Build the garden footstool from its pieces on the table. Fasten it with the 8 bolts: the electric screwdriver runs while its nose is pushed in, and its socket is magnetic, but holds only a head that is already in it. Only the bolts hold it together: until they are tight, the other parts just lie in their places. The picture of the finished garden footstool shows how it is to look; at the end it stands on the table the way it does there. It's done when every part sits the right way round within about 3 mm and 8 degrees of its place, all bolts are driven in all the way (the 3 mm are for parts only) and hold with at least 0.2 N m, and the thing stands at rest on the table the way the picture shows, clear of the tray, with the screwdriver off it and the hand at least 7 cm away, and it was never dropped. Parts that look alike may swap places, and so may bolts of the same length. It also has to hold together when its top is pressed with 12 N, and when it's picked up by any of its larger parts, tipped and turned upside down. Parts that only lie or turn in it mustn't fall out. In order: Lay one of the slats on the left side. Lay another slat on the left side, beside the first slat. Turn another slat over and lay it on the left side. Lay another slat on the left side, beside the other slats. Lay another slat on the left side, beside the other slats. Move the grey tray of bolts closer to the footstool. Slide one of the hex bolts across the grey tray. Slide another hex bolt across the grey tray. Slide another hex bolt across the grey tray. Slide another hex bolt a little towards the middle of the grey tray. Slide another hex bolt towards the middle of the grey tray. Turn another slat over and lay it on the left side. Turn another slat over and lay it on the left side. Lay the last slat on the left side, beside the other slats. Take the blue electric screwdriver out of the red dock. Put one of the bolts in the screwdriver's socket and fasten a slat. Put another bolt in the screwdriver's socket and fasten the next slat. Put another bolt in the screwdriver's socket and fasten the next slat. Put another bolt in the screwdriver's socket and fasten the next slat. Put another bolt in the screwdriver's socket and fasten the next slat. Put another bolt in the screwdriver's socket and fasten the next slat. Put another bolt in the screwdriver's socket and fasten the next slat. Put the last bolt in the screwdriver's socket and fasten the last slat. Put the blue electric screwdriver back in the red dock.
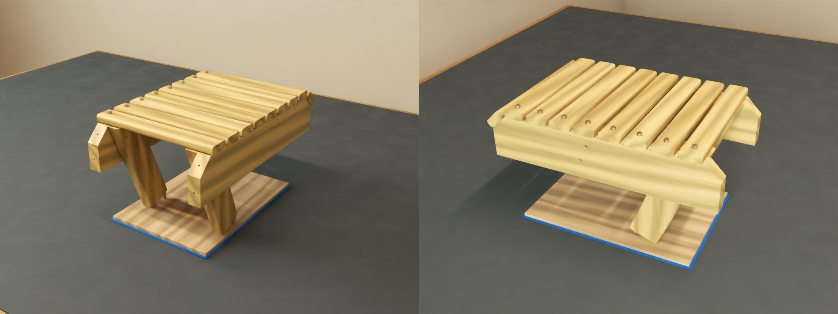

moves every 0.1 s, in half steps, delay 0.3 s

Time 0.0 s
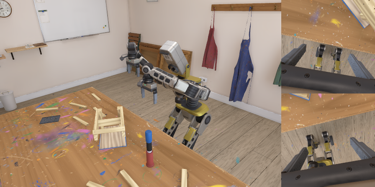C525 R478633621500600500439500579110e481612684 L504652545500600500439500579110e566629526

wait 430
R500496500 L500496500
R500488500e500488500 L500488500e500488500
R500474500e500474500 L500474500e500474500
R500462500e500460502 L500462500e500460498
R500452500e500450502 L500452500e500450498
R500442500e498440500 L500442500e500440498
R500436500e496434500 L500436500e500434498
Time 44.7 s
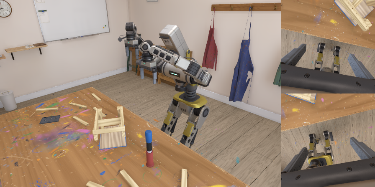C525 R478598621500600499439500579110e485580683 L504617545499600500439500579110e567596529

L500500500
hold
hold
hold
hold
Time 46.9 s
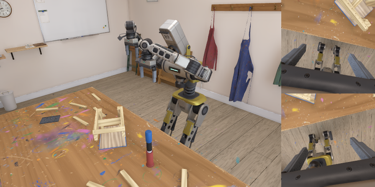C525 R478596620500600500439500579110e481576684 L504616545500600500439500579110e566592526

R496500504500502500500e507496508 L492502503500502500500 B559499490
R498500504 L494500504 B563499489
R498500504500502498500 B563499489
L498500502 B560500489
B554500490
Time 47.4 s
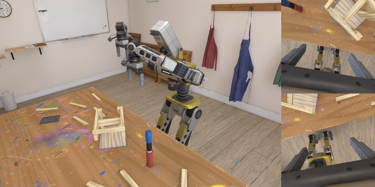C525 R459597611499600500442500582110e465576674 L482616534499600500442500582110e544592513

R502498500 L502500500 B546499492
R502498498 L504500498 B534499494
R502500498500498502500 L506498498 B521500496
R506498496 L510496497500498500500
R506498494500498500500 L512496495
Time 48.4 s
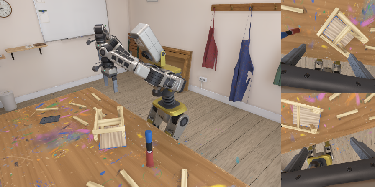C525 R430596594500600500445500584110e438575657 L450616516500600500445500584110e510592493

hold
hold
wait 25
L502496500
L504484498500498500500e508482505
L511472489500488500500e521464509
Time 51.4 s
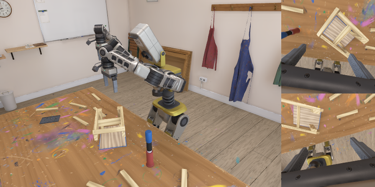C525 R429596593500600500445500583110e438575657 L450616516500600500445500584110e511592493

L526462472500466500500e543452507
L543460457500446500500e562448502
L552466446500434500500e574450499
L556476442500428500500e578452502
L558484440500426500500e576464501
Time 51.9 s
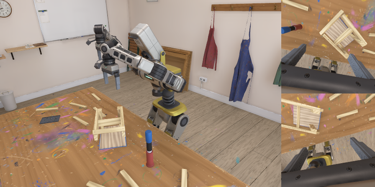C525 R429597594500600500445500583110e438575657 L454609512500600500432500573110e515586494

L560490442500426500500
L562496439500424500500
L562500439500424500460e561504484
L562504441500426500460
L560506442500426500460
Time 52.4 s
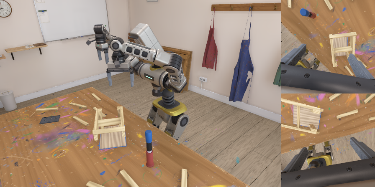C525 R429596594500600500445500583110e438575657 L469604497500600500401500515110e535576493

L560508440500424498475
L562508439500424498500e554510492
L562512439500426500500
L560516440500426500500e547528483
L558520438500426498500
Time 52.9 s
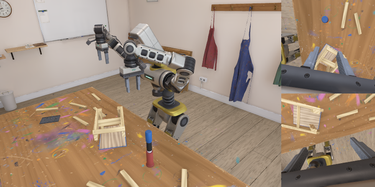C525 R429596593500600500445500583110e438575657 L486606480500600500415500447046e550579489

L556524440500426498500
L558526442498426500500e539542479
L558530442498426500500
L560536440500428500500
L558540440500428500500
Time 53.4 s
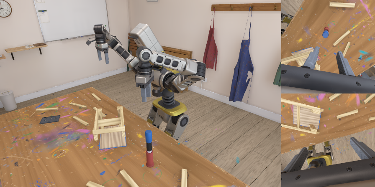C525 R429596593500600500445500583110e438575657 L502611464500600500468500405046e563585485

L556544442500430500500
L554550444500432498500e527552488
L552556446500434498500
L552564446500434498500e525560488
L551568450500438500500
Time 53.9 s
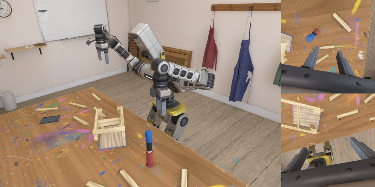C525 R429596593500600500445500583110e438575657 L517621449499600500534500406045e573597481

L549574454500442500500
L543580457498446500500
L539586461498450498500
L534594466500458498500
L528598472500464500500
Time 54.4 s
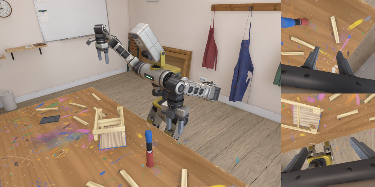C525 R429597593500600500445500583110e438575657 L531639435500600500580501440045e580612479

L525602478498470500500
L519602483498476500500
L513602483500482500500
L509598487500488500500
L508596493500494500500
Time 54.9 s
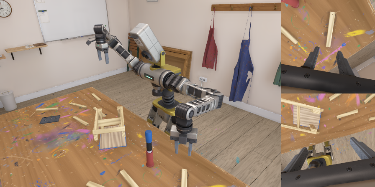C525 R429596593500600500445500583110e438575657 L539665427500600500596500472045e586623480

L506588498500496502500
L502574498
L500556498e494508496
L498536498498500500500
L500522500
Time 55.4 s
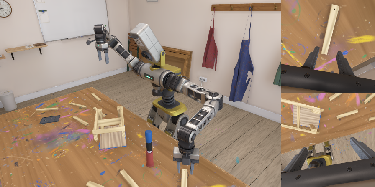C525 R429596593500600500445500583110e438575657 L541691425500600501598500480045e586626480

hold
L500502500
hold
hold
hold
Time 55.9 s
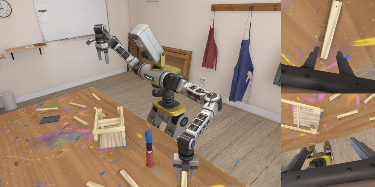C525 R429596593500600500445500583110e438576656 L541698425500600500598500480045e585627480

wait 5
L500504500
L498512500
L498526500
L498540500
L498552500
L498556502e481508491
Re502498500 L500550500
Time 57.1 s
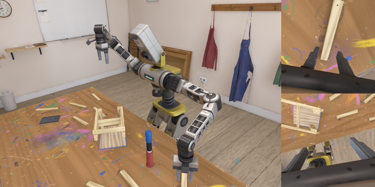C525 R429596593500600500445500583110e438576657 L540702425500600500598500480045e584626479

L500540500e488512495
Re500496502 L500528500
L502520502e498514500
Re496494504 L498508500
Le504512502
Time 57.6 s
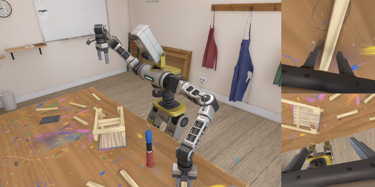C525 R429597594500600500445500583110e439576656 L540715425500600500598500480045e579627477

Re496492504
L502502502500500500460e506512504
Re496494502 L496498498500500500460
L502502500500500500469e504512502
Re498494504 L500502500500500500500
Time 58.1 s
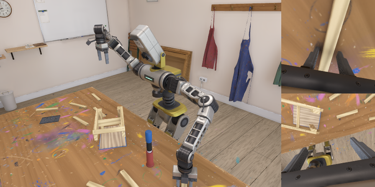C525 R429596593500600500445500583110e439576656 L540716425500600500598500480045e578628477

Le506510504
Re496494504
Le506510502
Re498494502
Le506510502
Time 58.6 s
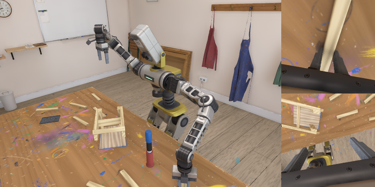C525 R429597594500600500445500583110e439576656 L540717425500600500598500480027e578627476

Re498494504
Le504508502
Re498494502
Le504508502
Re498494502
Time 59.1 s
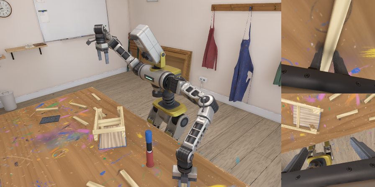C525 R429596593500600500445500583110e438576656 L540717425500600500598500480027e578628477

Le504506502
Re498494502
Le504506502
Re498496502
Le504506502
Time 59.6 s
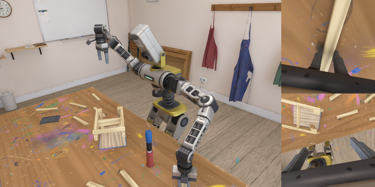C525 R429597594500600500445500583110e438576656 L540717425500600500598500480027e578628477

hold
hold
hold
hold
Re506494502
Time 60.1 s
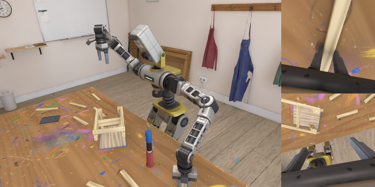C525 R429597593500600500445500583110e438576656 L540717425500600500598500480027e578629477

hold
L500498500
L500490500
L500476500
L500450500
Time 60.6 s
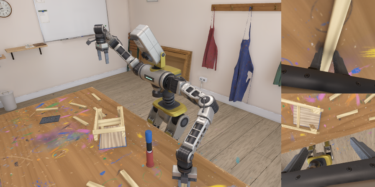C525 R429596593500600500445500583110e439576656 L540717425500600500598500480027e578629477

L500424502
L494406504500502500500
L489398509500504500500
L481396513500506500500
L475396518500506498500
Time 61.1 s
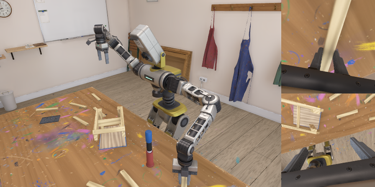C525 R429596593500600500445500583110e439576656 L540704425500600499598500480027e583628479

L469400522498508498500
L462404529498512498500
L456410535498516498500
L451416540498518498500
L445422544496518498500
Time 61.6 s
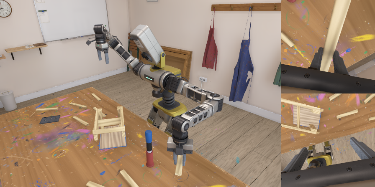C525 R429596593500600500445500583110e439576656 L534677430500600498596499474027e586627481

L441426546496520498500
L435432551496522498500
L430440555496522498500e459458489
L426448559496524498500
L424452564494524498500
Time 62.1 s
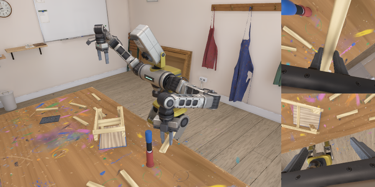C525 R429596593500600500445500583110e439575656 L520655441501600494590496458027e581622478

L422460564494526496500
L422466564496526496500
L420472564496526496500
L418476564494526496500e430454505
L418482566494528496500
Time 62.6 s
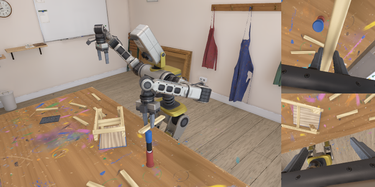C525 R429596593500600500445500583110e439575656 L500642458502599488578491438027e568611475

L418486566496528496500
L420492566496528494500
L420496566494526494500
L418502566494526494500
L416506566494528494500e412478534
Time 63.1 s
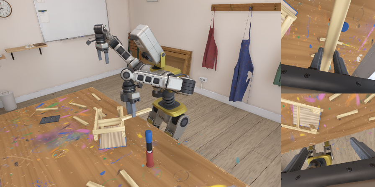C525 R429596593500600500445500583110e439575656 L478637475502598482560485422027e548600477

L414516566494528494500
L414524564496526494500
L420534562495524492500
L426542559496524494500
L434554555494524494500
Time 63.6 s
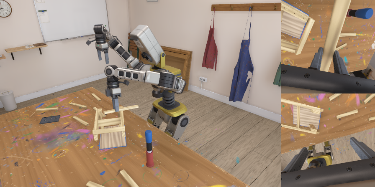C525 R429596594500600500445500583110e439576656 L456639493503597476538476410027e525595484

L439564550496522494500
L451576542498516496500
L462584531498510498500
L479578518498506498500
L490564507
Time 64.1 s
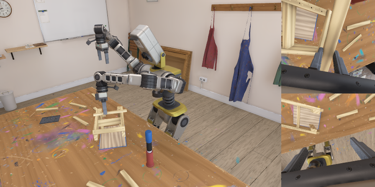C525 R429596593500600500445500583110e439576656 L437653508504596471517471406027e503599496

L496544502500502500500
L500528502
L500514502
hold
hold
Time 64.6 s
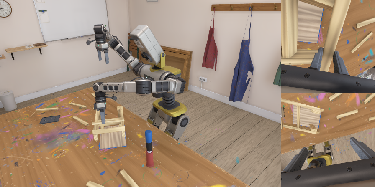C525 R429596593500600500445500583110e439576656 L433670511504595470512470405027e496608499

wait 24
L500504500
L500508500498500500500
L500514500
L498514500498500500500
L498514498498500500500
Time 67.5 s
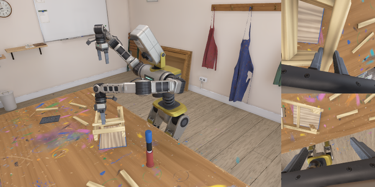C525 R429596593500600500445500583110e439576656 L433671511504595470512470405027e496609499

L498510498
L500508500
L500506500
L500506500
hold
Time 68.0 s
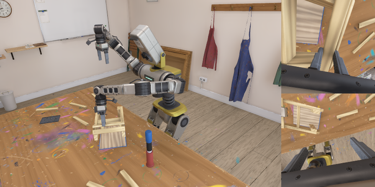C525 R429596593500600500445500583110e439576656 L432675511504595468512468406027e495611499

L500502500
hold
hold
hold
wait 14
L502500498500500498500
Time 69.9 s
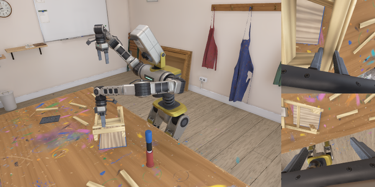C525 R429596593500600500445500583110e439576656 L432676511504595468512468406027e495611499

L502498498
hold
L500498500500502498500
hold
hold
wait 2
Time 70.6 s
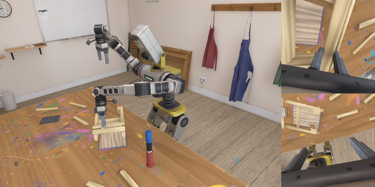C525 R429596593500600500445500583110e439576656 L433676511505595468511468406027e495611499

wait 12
L500500500500500500514
L500500500500500500510
L500498500
hold
hold
hold
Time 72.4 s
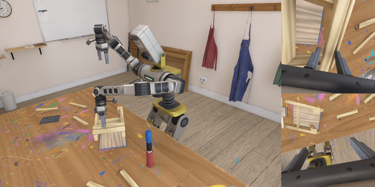C525 R429596593500600500445500583110e439576656 L433676511505595468511468406037e495611499

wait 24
L504490500e504486500
L510476501502500502463
L536466503512500501500
L565468505522500502500
L583478506528500504500
L589490508532500504500
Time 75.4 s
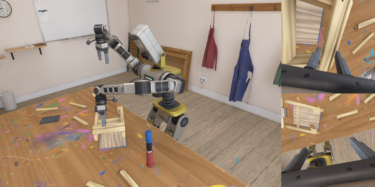C525 R429596593500600500445500583110e439575656 L434673511505595469511468406035e496609499

L581500508530500502500
L567506507524500500500
L543512507516500501500
L522514504508500499500
L508510501
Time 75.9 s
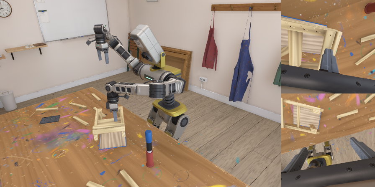C525 R429596593500600500445500583110e439575656 L453668513501600492512492401000e516608483

hold
hold
hold
hold
hold
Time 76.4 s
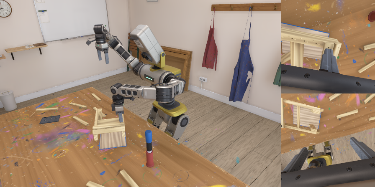C525 R429596593500600500445500583110e439575656 L460671514501600500512499401000e522610479

hold
L502504500
L502508498
L502512498502500500500
L500514500
L500514500
L500510500
L500506500
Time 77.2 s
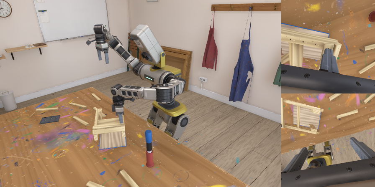C525 R429596593500600500445500583110e439575656 L460672513501600500512500401000e522611479

L500504500
hold
L498504502
hold
L498504502
hold
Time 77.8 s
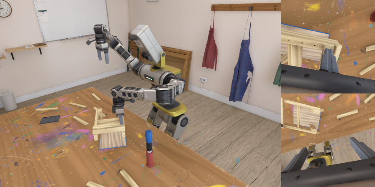C525 R429596593500600500445500583110e439575656 L460674513501600500512500401000e522612479

L500502502
L500496502
L500490502
L498482500
L500482500
L500488500
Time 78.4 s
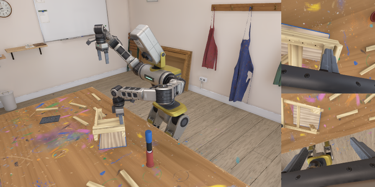C525 R429597593500600500445500583110e439575656 L460674514501600500512500401000e522612479

L500494500
hold
hold
hold
hold
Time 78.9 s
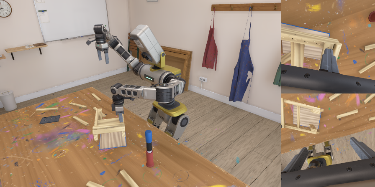C525 R429596593500600500445500583110e439575656 L460671514501600500512500401000e522611479

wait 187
L500490500
L502478496500502500500
L504468474500512500500
L508468443500524500540
L512484419500534500540e541502485
L515506405500540500530
L517524401500542500500
